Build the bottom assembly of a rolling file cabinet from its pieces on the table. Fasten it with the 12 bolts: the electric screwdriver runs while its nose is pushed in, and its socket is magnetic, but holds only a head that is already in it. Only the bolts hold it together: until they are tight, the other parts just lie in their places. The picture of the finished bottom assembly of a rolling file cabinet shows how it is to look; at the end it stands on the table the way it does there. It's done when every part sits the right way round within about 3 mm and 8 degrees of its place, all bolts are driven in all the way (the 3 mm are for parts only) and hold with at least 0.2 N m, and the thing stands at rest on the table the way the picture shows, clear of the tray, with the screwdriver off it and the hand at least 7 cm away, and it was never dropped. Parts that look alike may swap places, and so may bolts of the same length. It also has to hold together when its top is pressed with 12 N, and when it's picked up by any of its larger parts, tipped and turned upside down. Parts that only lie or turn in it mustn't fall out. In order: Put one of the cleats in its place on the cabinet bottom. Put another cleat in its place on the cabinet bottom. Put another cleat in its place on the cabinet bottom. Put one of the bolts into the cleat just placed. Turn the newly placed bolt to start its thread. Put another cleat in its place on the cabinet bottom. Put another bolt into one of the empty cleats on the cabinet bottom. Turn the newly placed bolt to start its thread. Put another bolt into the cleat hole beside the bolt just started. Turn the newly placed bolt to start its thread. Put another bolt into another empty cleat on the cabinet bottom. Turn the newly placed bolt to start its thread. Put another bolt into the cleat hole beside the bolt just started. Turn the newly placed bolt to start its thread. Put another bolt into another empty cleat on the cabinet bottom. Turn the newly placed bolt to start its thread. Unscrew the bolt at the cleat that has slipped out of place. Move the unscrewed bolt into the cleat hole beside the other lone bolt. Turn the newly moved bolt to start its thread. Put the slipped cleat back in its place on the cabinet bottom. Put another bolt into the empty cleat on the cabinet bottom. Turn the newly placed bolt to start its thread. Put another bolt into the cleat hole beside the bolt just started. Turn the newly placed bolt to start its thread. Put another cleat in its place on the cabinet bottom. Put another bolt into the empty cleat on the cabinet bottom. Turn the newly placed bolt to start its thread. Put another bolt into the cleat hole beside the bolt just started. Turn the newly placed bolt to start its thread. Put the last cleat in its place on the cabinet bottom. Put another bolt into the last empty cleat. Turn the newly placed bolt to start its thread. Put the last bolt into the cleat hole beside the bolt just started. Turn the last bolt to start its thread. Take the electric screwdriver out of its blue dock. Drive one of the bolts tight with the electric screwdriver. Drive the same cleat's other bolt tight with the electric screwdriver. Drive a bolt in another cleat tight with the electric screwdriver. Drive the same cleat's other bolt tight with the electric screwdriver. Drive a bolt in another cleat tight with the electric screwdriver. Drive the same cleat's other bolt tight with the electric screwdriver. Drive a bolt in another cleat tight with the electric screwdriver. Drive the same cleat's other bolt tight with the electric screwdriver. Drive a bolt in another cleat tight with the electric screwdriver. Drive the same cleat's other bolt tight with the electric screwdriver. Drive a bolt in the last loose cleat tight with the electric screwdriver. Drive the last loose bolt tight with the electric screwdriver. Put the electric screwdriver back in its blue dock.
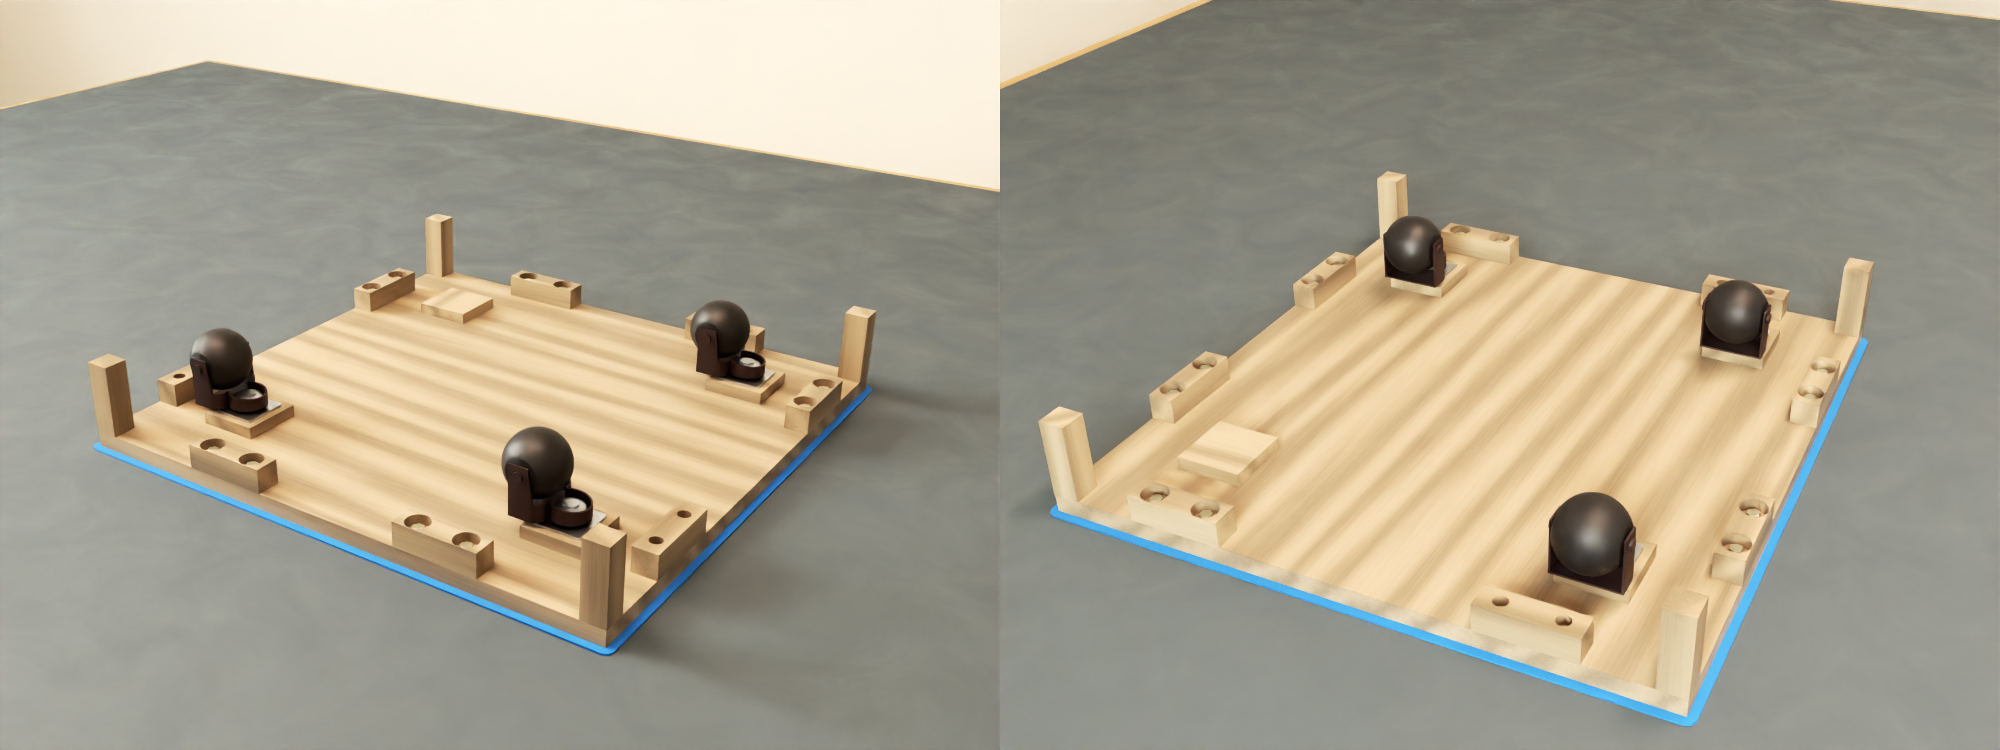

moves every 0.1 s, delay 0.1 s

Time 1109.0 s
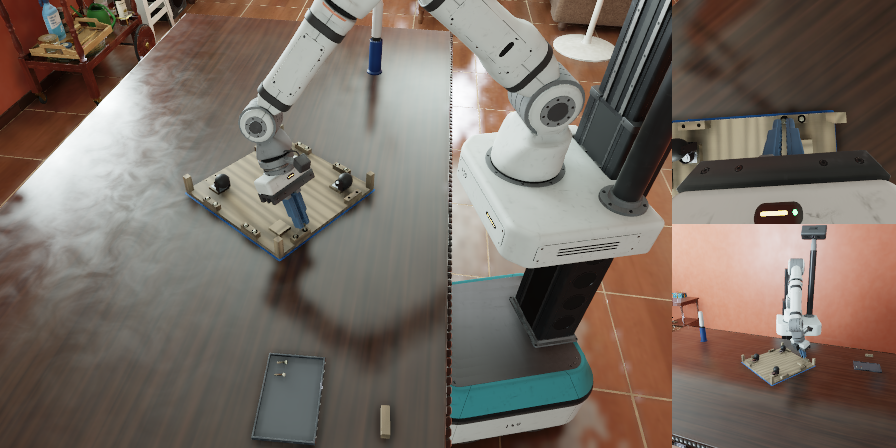C543 R484686448530593478434504425006e527561468

R500501500
R500501500
R500502500
hold
